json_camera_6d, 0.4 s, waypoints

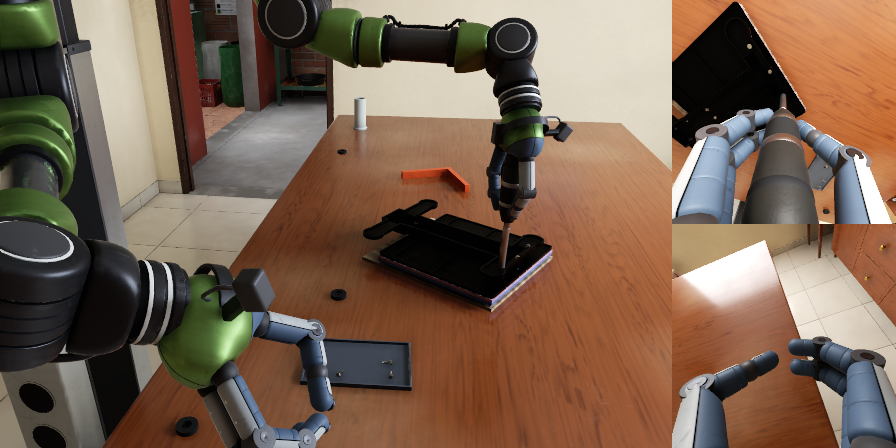R -9 152 430, 74 66 12, -35 54 -77, 10, tips 0 -14 130, 12 13 131, -12 13 131. L 272 -30 880, -1 90 43, 16 42 -89, 19, tips 0 19 145, 12 -19 145, -12 -15 145. Base. Camera 511, -2 -91 -42
{"right": {"position": [-0.009, 0.152, 0.430], "rotation": [0.574, -0.523, -0.630, -0.352, 0.537, -0.767], "gripper": 0.010, "thumb": [0.000, -0.014, 0.130], "index": [0.012, 0.013, 0.131], "middle": [-0.012, 0.013, 0.131]}, "left": {"position": [0.272, -0.030, 0.880], "rotation": [0.987, -0.055, 0.149, 0.158, 0.423, -0.892], "gripper": 0.019, "thumb": [0.000, 0.019, 0.145], "index": [0.012, -0.019, 0.145], "middle": [-0.012, -0.015, 0.145]}, "base": [0.000, 0.000, 0.000]}

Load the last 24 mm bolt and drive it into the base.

{"right": {"position": [-0.009, 0.152, 0.431], "rotation": [0.575, -0.523, -0.630, -0.352, 0.537, -0.767], "gripper": 0.009, "thumb": [0.000, -0.013, 0.130], "index": [0.012, 0.013, 0.131], "middle": [-0.012, 0.011, 0.131]}, "left": {"position": [0.272, -0.041, 0.874], "rotation": [0.987, -0.053, 0.150, 0.158, 0.423, -0.892], "gripper": 0.005, "thumb": [0.000, -0.013, 0.128], "index": [0.012, 0.008, 0.134], "middle": [-0.012, 0.005, 0.136]}, "base": [0.000, 0.000, 0.000]}
